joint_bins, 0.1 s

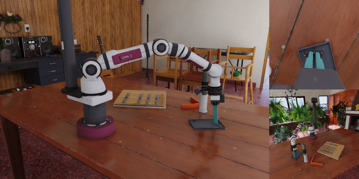R joints 45 68 52 -20 64 11, 397 -409 16, 4 -10 -99, -94 -33 0, 6. Camera -596 -710 457, 75 60 -28, 63 -78 -1

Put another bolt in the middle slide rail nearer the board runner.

128 128 128 128 128 128 1
